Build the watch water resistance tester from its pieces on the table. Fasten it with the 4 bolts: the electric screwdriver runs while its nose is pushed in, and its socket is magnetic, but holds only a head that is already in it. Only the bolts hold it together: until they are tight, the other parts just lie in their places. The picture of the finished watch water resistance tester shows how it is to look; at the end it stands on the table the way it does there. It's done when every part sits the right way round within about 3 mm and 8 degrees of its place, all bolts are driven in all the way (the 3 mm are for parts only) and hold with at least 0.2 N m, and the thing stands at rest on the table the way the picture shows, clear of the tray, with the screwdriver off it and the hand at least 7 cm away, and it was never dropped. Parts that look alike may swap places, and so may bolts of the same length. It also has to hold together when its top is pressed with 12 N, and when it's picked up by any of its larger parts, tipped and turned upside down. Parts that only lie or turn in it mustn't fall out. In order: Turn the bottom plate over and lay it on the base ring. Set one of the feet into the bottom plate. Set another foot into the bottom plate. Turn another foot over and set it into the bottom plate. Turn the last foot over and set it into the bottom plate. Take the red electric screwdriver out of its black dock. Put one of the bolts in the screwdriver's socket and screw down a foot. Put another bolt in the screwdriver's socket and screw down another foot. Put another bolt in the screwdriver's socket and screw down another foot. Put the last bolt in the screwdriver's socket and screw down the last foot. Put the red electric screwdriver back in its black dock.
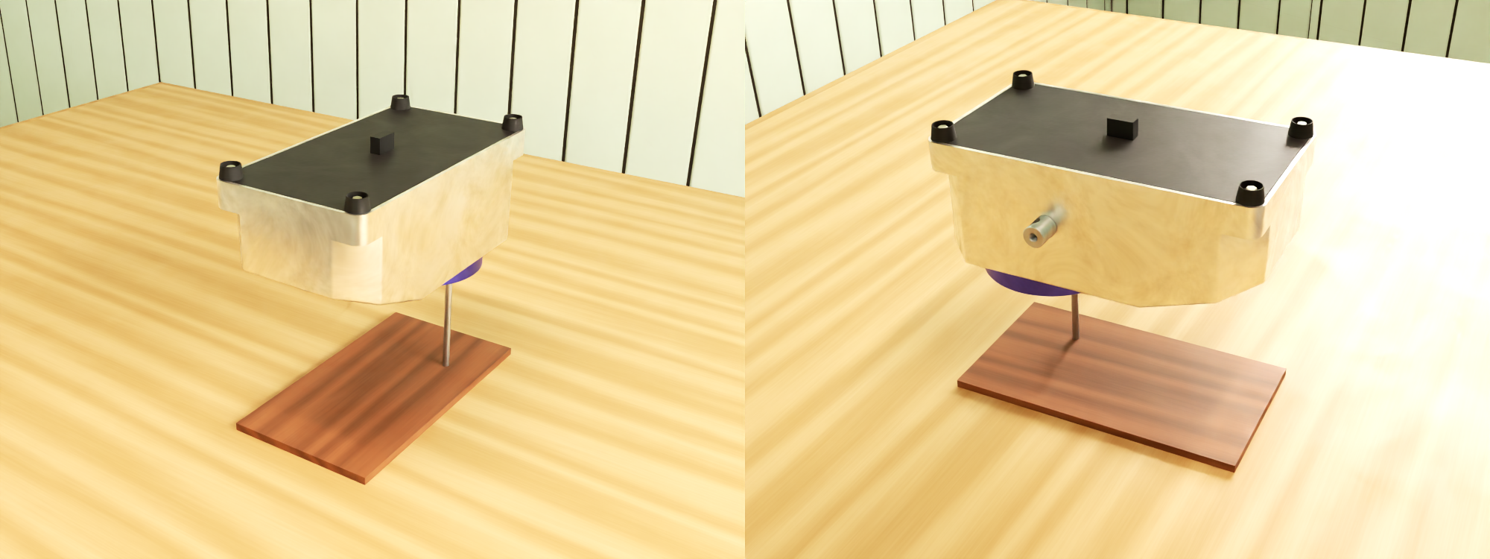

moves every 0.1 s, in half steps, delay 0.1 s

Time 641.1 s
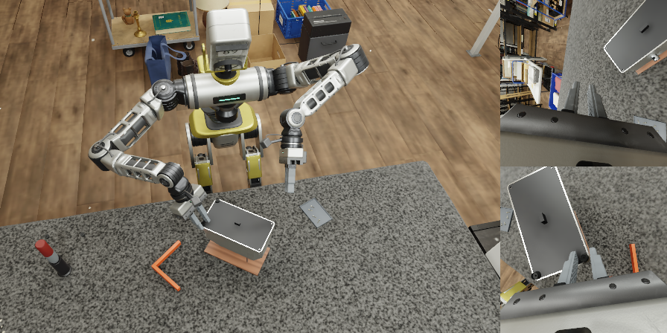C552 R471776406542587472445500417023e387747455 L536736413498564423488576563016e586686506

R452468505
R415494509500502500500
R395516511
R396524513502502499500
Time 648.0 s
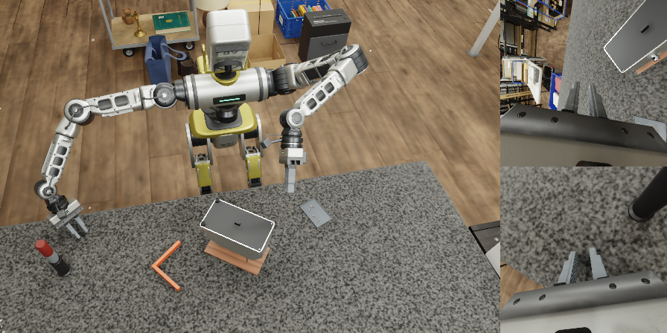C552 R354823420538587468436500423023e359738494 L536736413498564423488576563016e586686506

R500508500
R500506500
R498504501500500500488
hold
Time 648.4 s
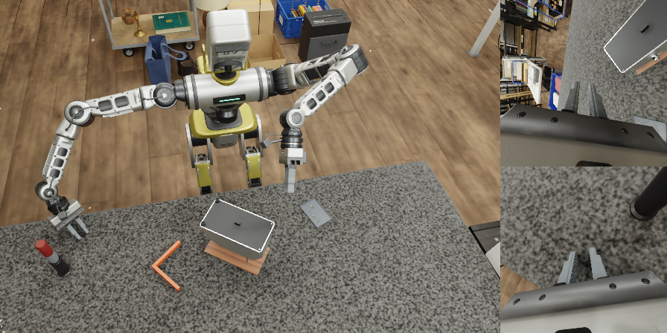C552 R354824420538587468436500423018e359738493 L536736413498564423488576563016e586686506

hold
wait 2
R502498499500500500495
hold
R500500500
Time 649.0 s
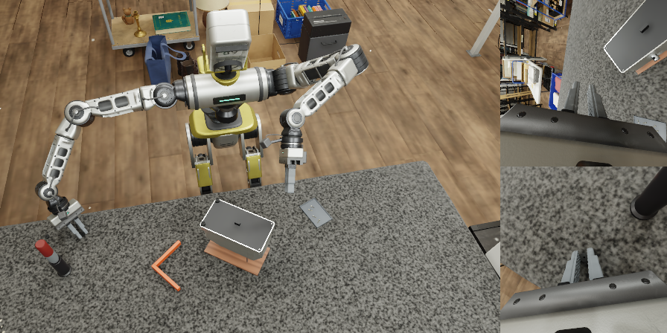C552 R354824420538587468436500423015e359738493 L536736413498564423488576563016e586686506

hold
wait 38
R501490502
R504470502502500499500
R512452503505502497500
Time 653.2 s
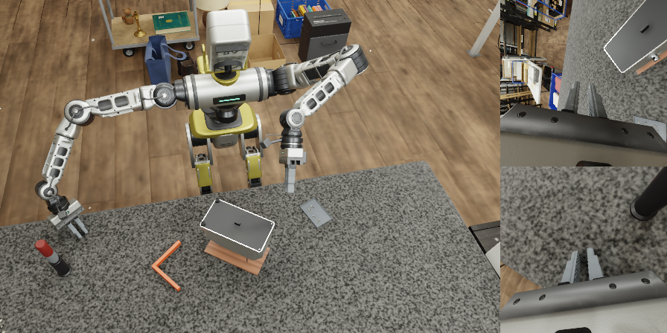C552 R354822420538587469436500423015e359737495 L536736413498564423488576563016e586686506

R532448507511504492500
R547452511520506486500
R553462512526508481500
R551470513530510481500
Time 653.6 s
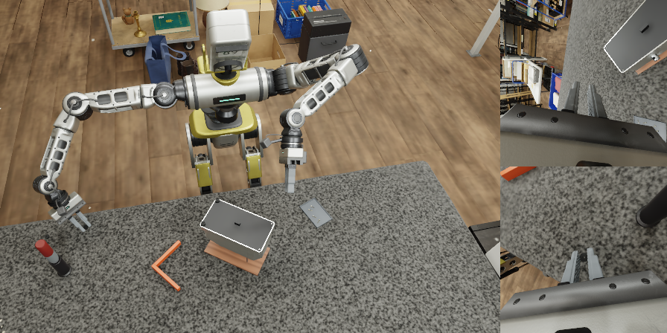C552 R362812422545587478434516427015e358733497 L536736413498564423488576563016e586686506

R551472513530510481500
R553474512530510481500
R553476512530510481500
R553476512530510481500
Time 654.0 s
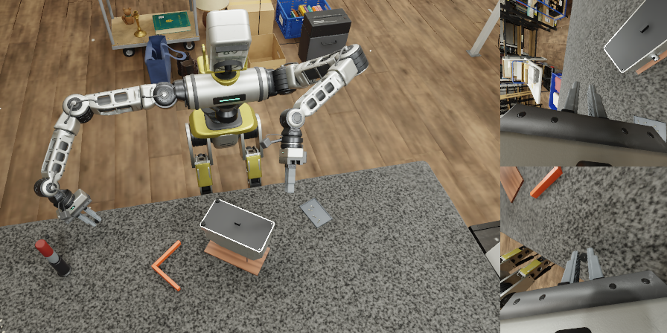C552 R374806425556583494432541439015e359735495 L536736413498564423488576563016e586686506

R553474512529510479500
R553474512529510479500
R554476513529510479500
R554476513530510481500
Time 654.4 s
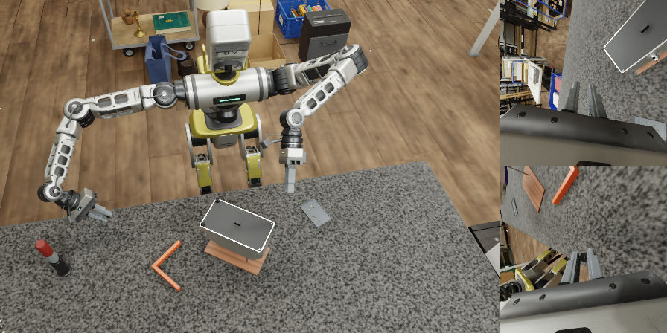C552 R385801428568573506436563455015e359737492 L536736413498564423488576563016e586686506

R553476512530510481500
R554476510530510481500 L493502505501500502500
R553476509529510479500 L477508512505498507500
R551476510529512479500 L462512520508496514500
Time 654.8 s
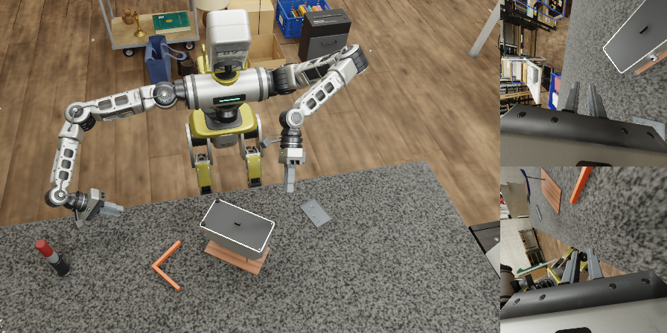C552 R397795430578560516444579476015e360739490 L534737414497565424486575564016e586686506

R551478510530512481500 L457514523509494523500
R554476510530510481500 L459514525511492529504
R554474510528510480500 L459514525512492533500
R551474510528510480500 L457514526513492535500
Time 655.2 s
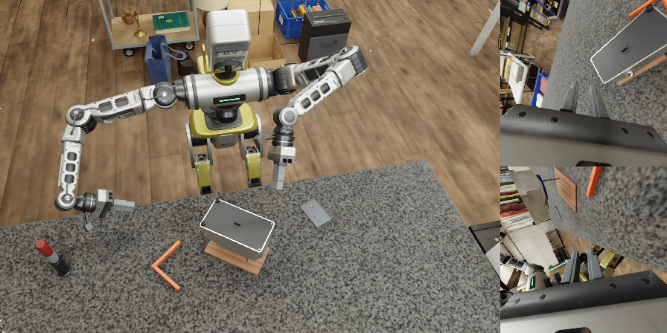C552 R408790432587544521455589499015e361741489 L525740419488569429468565569020e586687504

R550476508530510481500 L455512527513492535500e504504495
R552476507530510481500 L457512526514490534500
R552476507530512481500 L455512527514492534500
R552474507530512481500 L458510528512492533500
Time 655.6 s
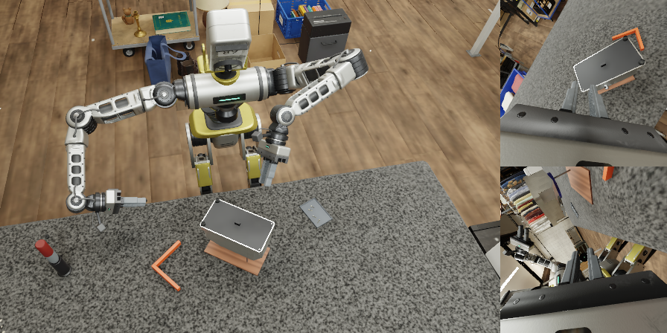C552 R419785434594526522469592523015e361741488 L516743425474571435449548572020e587689503

R551474505528510480500 L458510528512490533500
R551474505528510480500 L458510528514492534505
R551476505530510481500 L459510525514492534500
R549476507530512481500 L459510525512492533500
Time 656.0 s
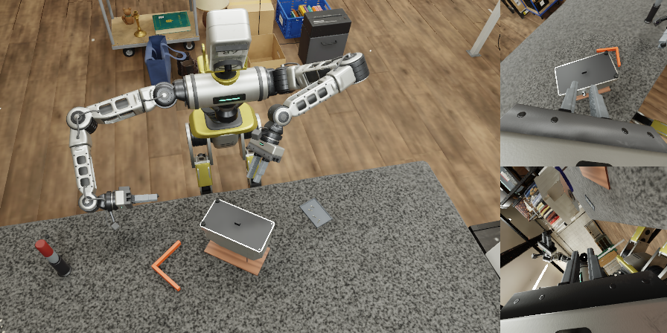C552 R430779435598507518485588544015e361742488 L507745431461569439435526571025e588691501

R548474505530512481500 L457510526512492533500e500508493
R548474505530510481500 L457510526513492535500
R550476504528510480500 L457508526514492534500
R548476502528510480500 L456508524513490532500
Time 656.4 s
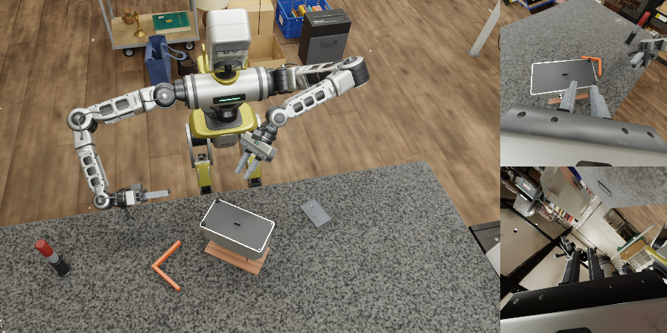C552 R441774436599490510502577563015e361743488 L498747436448563443427501568025e589694499

R548476502530510481500 L456510524512490533503
R548476505530510481500 L457510523513490535500
R548476505529512482500 L459510522513492535500
R550474504529512482500 L455510520513492535496e502556464
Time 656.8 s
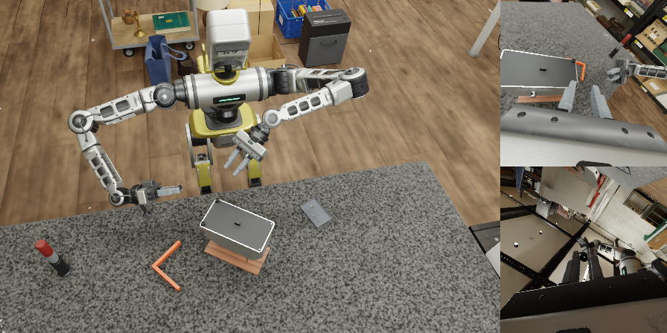C552 R451768437597475498517560578015e361745488 L488749441437554444425477562028e590703493

R552474504526510484500 L453510517514490534500
R551476505520506486500 L452510512513492532500
R543478506511504492500 L453512507511492532500
R531484505505502497500 L453514499510492527500
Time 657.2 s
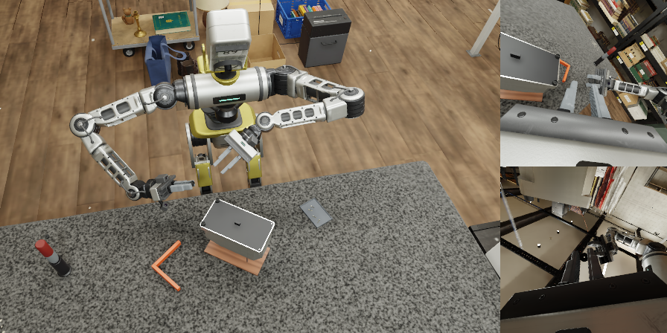C552 R462763438593466489527545585015e363748487 L478751444429543445430453554024e588718484

R514492502 L450520485507494517500e464556457
L449522473503498508500
R500500500 L459522473
R500500500500500500500 L473516480
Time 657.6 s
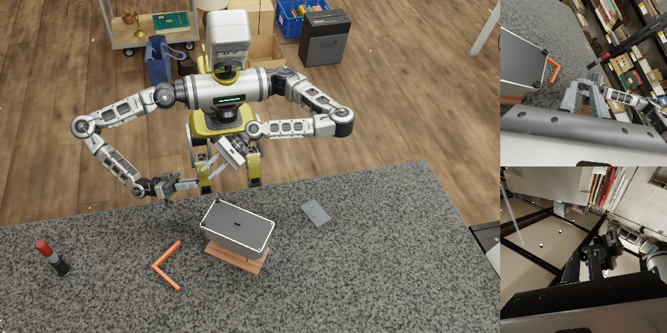C552 R464762438593466488527545585015e363749486 L468755440427539444433446550024e580727476

L489508491498500501500
R500500500 L496502498e496498498
hold
hold
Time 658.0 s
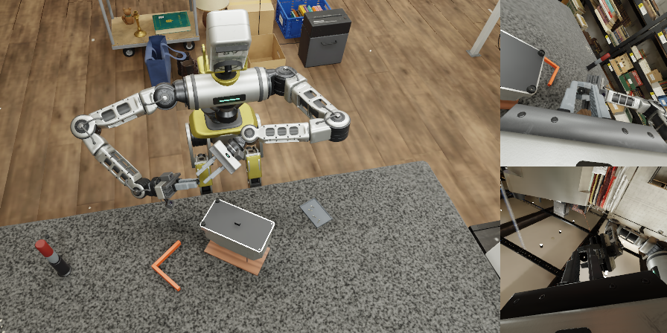C552 R464762438593466488527545585015e363749486 L466756438427538444433446551024e578728475

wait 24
L497502500
L493508497
L490512497
L490512497
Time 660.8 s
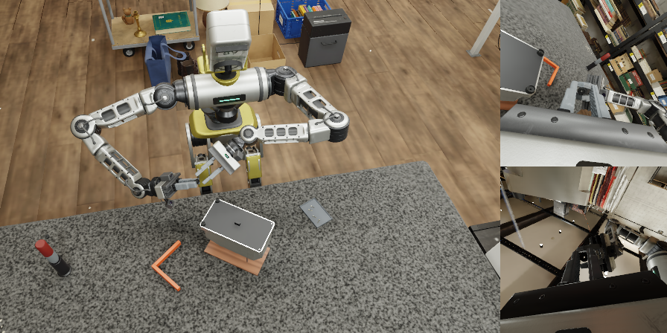C552 R464762438593466488527545585015e363749486 L465758438426538444433446551024e577729474

L490510497
L492508499
L494506499
hold
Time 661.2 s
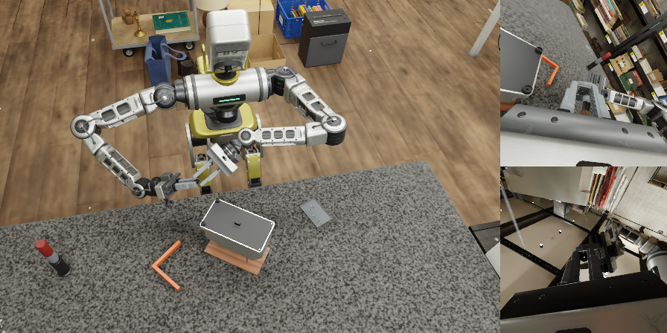C552 R464762438593466488527545585015e363749486 L463759438427538444433446551024e575731473

L500500500500500500487
hold
hold
hold
L500500500500500500496
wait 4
Le489670515
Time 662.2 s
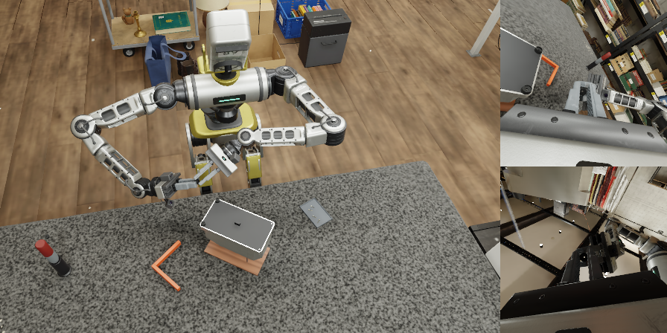C552 R464762438593466488527545585015e363749486 L463759438426538444433446551015e575731473

hold
hold
R502502499
hold
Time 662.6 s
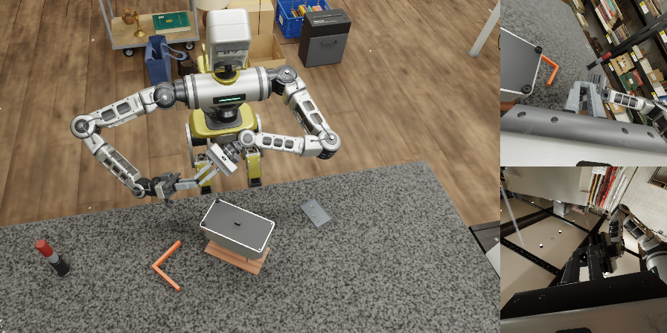C552 R464762438593466488527545585015e363749486 L463759438426539444433446551014e574753475

hold
hold
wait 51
R500500500500500500515
R500500500500500500511
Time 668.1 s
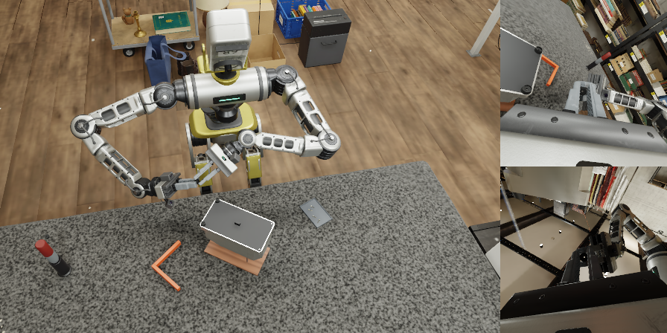C552 R464762438593466488527545585017e363749486 L463759438426538444433446551014e574753475

hold
hold
R497502500 L503498500
R482518496 L518486502502500499500
R463536492 L537476500502500496500
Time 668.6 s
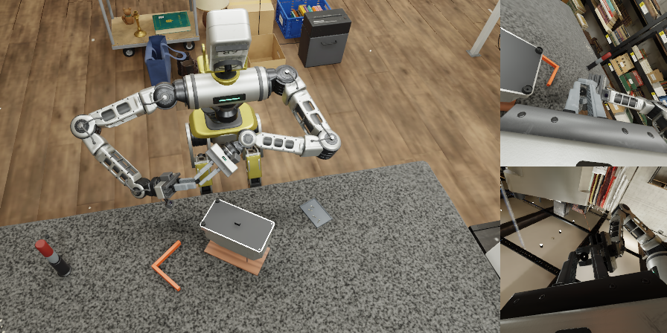C552 R462764438593466488527545585026e363749486 L465758438427539444433446550014e576752475

R441544490495498506500 L556478489502500486500
R429542490489496515500 L571488476504502478500e550430521
R427536491484496522500 L580498465506502471500
R431532493480494527500 L582504461507502468500
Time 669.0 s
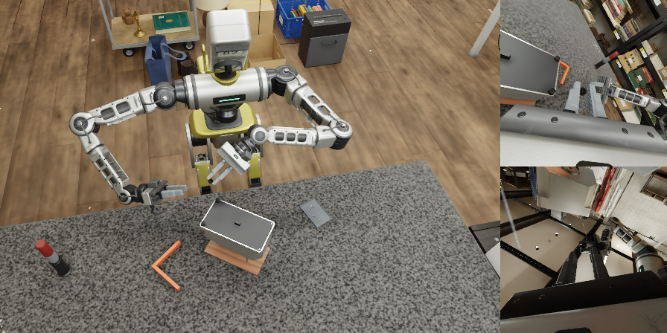C552 R448772436596474492521553582026e361746489 L479756433433551446426455550014e586739480

R434528493477494529500 L582508456507502468500
R435526492478494531500 L582512453507502468500
R435526492478494531500 L584514452507502468500
R434524493477492529500 L584514452507502468500
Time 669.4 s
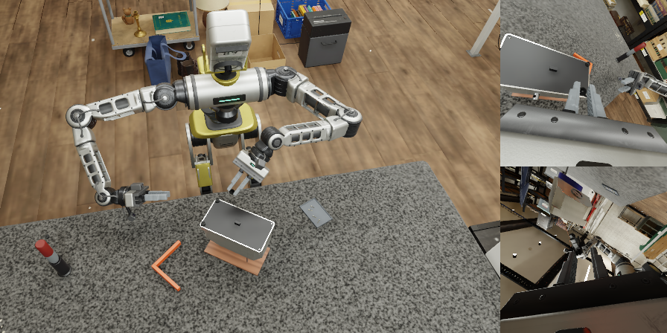C552 R434778434600496499503569572026e360740492 L497758423446568450418471549014e590731484

R433524492477492529500 L581516452507502468500e502474503
R434524491478494531500 L581518452506502467500
R434524491478494531500 L581524455506500467500
R433524492478494531500 L577530457507500468500
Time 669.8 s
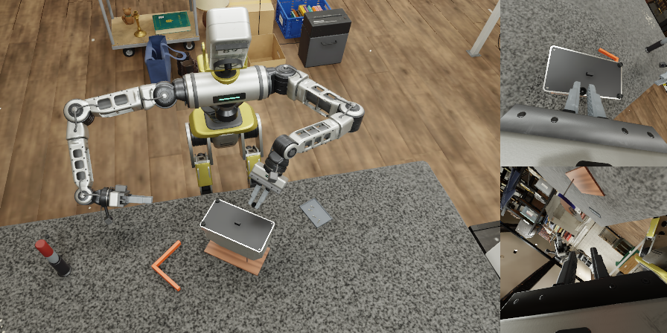C552 R420784433598519503483579559026e359736493 L515762413463581454414489549014e590727484

R429522490477494529500 L565536463506502474500
R429522490477494529503 L549546472503502480500
R431522490478492531500 L527548483
R431520490478492531496 L510538493
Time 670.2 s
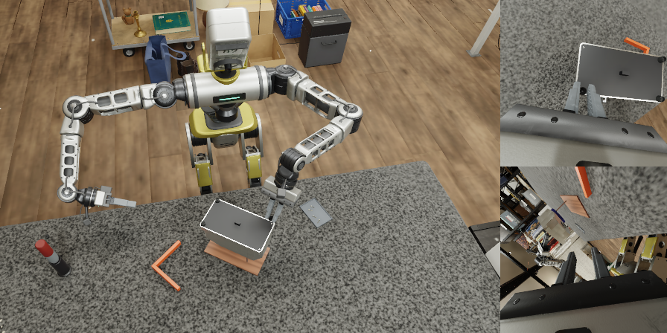C552 R404788430591540503463582544029e359734494 L525771407475587457413500550014e589728483

R430520491478494531500 L502522499
R429520490477494529500
R429522490477494529500 L498500501
R429522490478494531500
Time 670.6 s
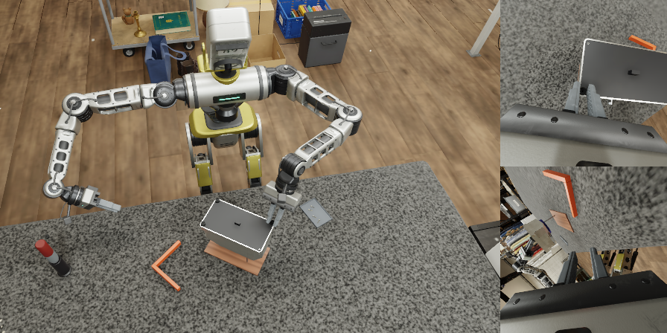C552 R389793428580560498443578528025e358733495 L525774407475586457413500550014e589730483

R427520488478494531500
R427520488478494531503
R427520488478494531500
R427520488478494531497
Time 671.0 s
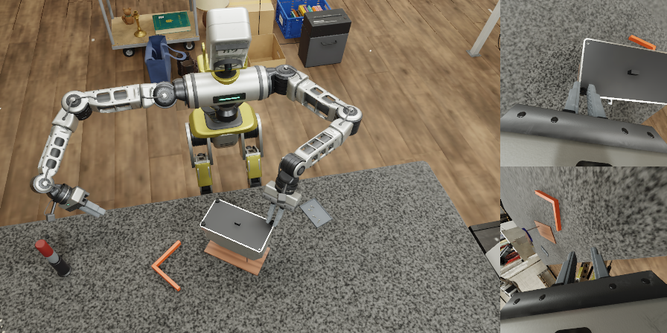C552 R373797426565575490426566513028e358731497 L525774407475586457413500550014e589730483

R426520486477494529500
R426520486477494529500e497502507
R425520485478494531500 Le499496498
R428518485478494531500e499500506
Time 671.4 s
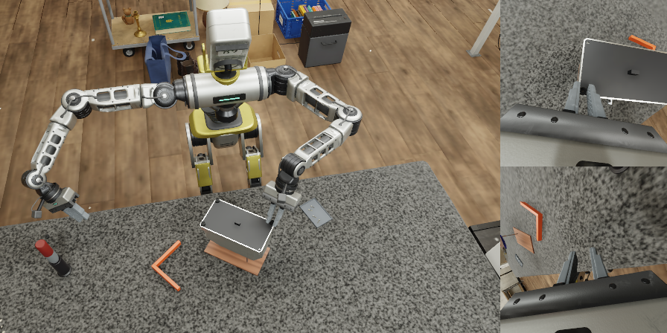C552 R357802423548585479413549499024e358730497 L525774407475587457413500550014e589730483

R426520486478494531500 Le500494500
R426522486478494531500
R425516485478494531500
R429522487478494531500
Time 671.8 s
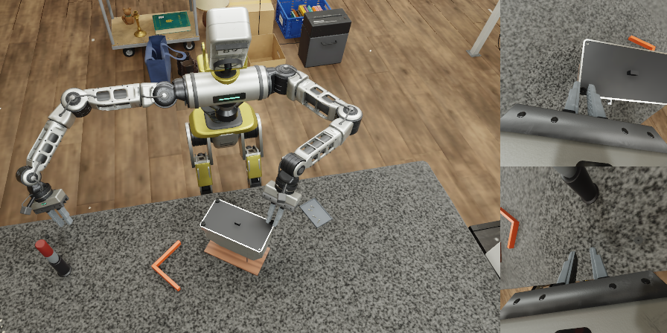C552 R341806420529589466404527488024e358730498 L525774407475586457413500550014e589729483

R428524485477494529500
R426528486478494528500
R431536486482496523500
R440542489487496517500
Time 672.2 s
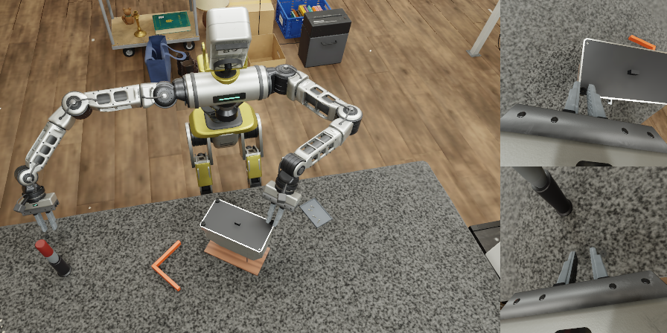C552 R326812417514587453402505482024e358734495 L525774407475586457413500550014e589729483

R464544494494498509500
R486540498498500504500
R497524500
R500508500
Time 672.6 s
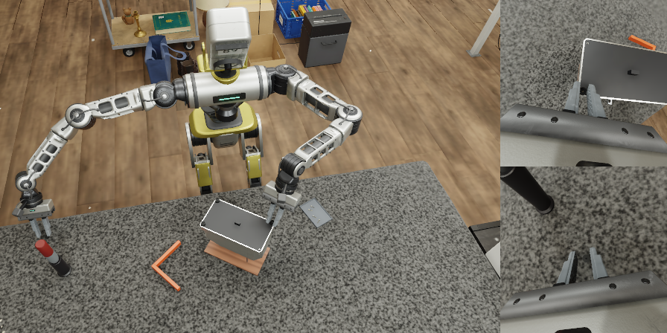C552 R321820416511586451402501480024e360741491 L525774407475586457413500550014e589729483

hold
hold
R500500500
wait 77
L500502500
L498506501
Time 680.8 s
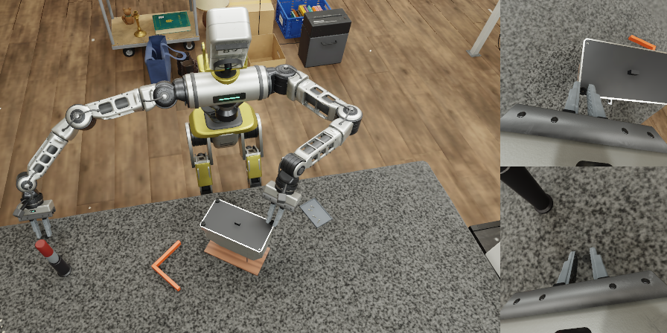C552 R321820416510586451402501481024e360741491 L525774407475586457413500550014e589729483

L498510501
L498508501
L500506500
L500504500500500500514
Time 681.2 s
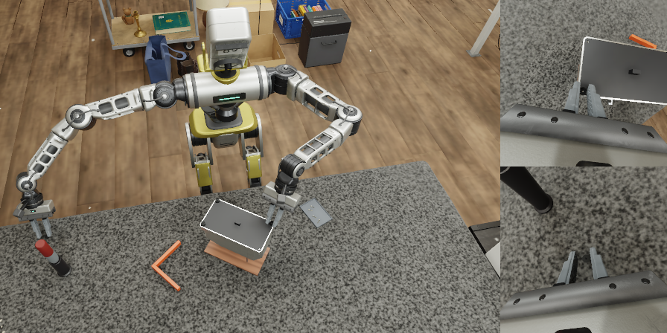C552 R321820416510586451402501481024e360741491 L525775407475586457413500550014e589730483

L500504500500500500509
hold
hold
hold
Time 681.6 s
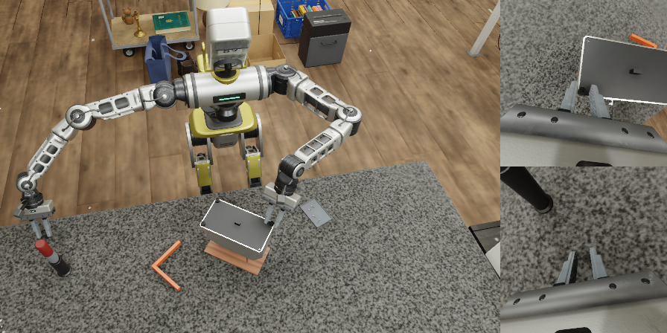C552 R321820416510586451402501481024e360741491 L525776407475586457413500550023e589730483

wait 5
Le499528498
Re500500500
Le499512498
hold
